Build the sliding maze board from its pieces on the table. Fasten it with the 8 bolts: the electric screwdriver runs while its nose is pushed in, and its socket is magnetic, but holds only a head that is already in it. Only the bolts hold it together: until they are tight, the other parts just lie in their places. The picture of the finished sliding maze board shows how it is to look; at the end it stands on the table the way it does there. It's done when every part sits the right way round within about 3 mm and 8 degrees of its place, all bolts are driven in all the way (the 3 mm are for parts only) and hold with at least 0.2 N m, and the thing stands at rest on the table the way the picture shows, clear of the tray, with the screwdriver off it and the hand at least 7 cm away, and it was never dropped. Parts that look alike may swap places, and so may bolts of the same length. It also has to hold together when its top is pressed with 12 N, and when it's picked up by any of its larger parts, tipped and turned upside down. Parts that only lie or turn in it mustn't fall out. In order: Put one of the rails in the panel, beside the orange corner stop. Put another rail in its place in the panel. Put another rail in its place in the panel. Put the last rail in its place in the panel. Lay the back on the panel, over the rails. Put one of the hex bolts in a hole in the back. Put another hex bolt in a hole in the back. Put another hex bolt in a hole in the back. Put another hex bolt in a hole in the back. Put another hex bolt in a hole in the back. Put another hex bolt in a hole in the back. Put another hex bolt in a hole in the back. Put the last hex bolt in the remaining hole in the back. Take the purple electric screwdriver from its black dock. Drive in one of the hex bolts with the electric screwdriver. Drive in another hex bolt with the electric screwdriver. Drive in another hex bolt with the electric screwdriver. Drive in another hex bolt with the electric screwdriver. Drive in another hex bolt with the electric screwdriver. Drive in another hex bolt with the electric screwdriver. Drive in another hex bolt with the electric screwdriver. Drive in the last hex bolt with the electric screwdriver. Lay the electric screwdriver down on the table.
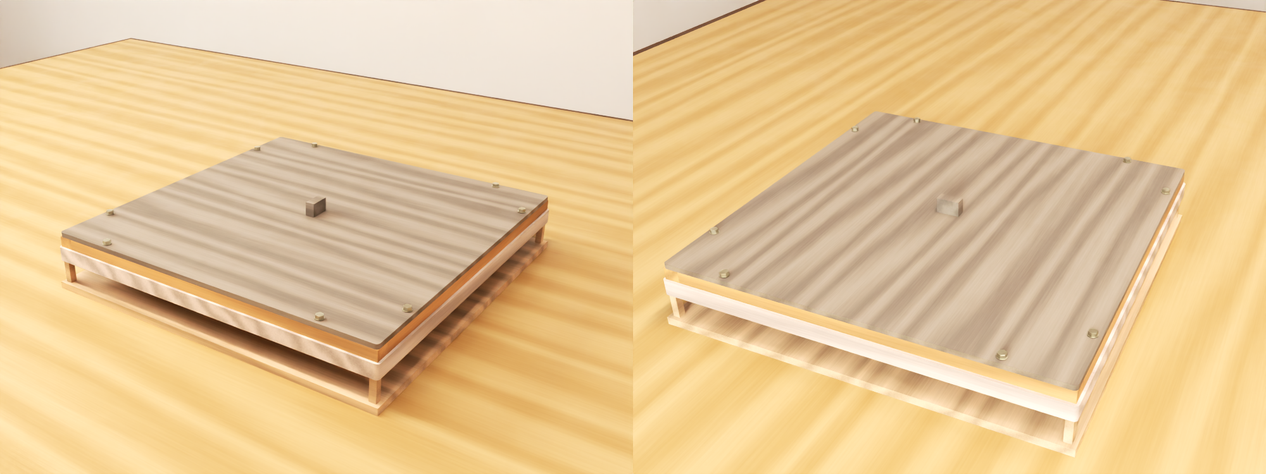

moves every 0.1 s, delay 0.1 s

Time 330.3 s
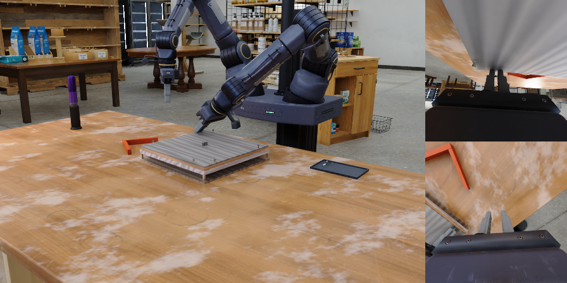C516 R453578654497600498482502598021e480466708 L485597614446570547435500424007e575504583

L501500500495500495500
L502501500491500491500
L502501500489500487500e469469534
L503501499488500486509
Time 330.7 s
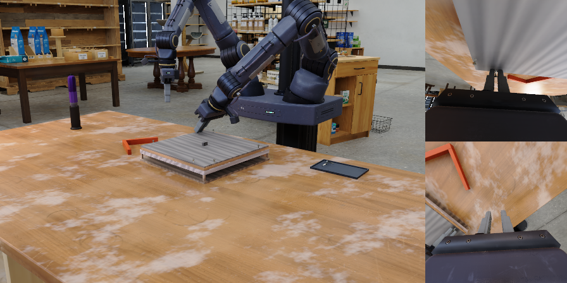C516 R453577654497600498482502598021e480466708 L485597614456581538435500424007e566494592

L503501499488500487500
L503501498489500487500
L502501499488500486500
L501501499488500487514
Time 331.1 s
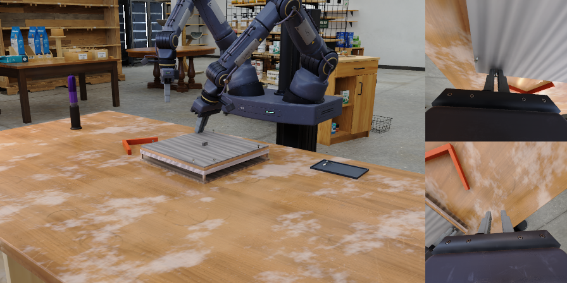C516 R453578654497600498482502598021e480466708 L486598613474594523435501424007e554486609

L501501500492500492506
L500500499496500497497
hold
hold
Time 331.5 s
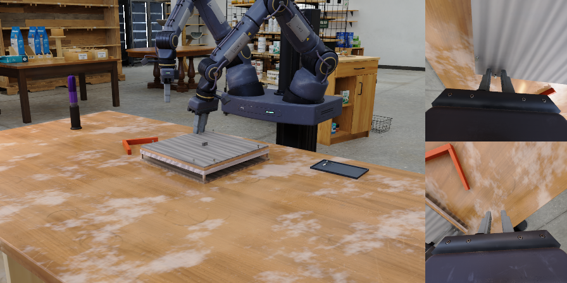C516 R453578654497600498482502598021e480466708 L486598613482597515435500424014e549484615

hold
hold
L503493500
L506485499
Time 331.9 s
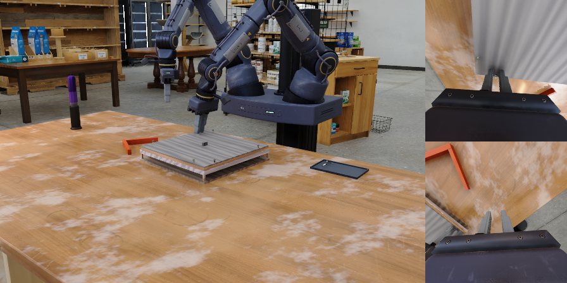C516 R453578654497600498482502598021e480466708 L486597613482597515435500424013e550484615

L517483493499500498503
L532487486497500495497e515484505
L543491480495499493500
L549495477493499491500
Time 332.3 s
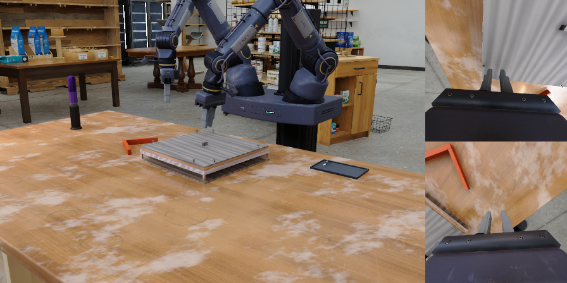C516 R453578654497600498482502598021e480466708 L498591608488599511435501424013e557477617

L552498476491500490500
L553499476490500488500
L553499477490499487500
L554500477490499487500
